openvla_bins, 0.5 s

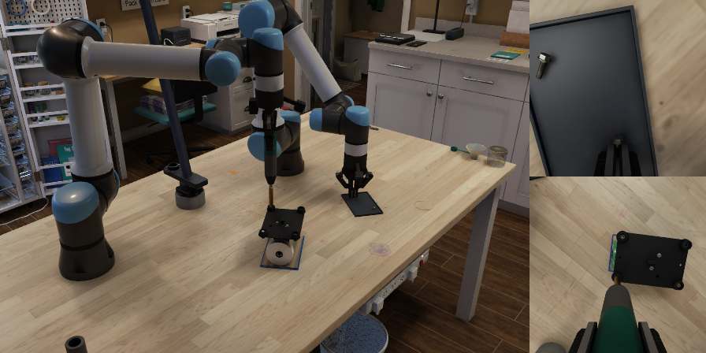R 15 -99 1394, 2 89 45, -5 45 -89, 35. L 301 52 1729, 2 89 45, -100 2 0, 3. Camera 855, -2 -89 -45

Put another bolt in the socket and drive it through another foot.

128 132 130 128 128 128 75 124 104 107 119 134 138 0
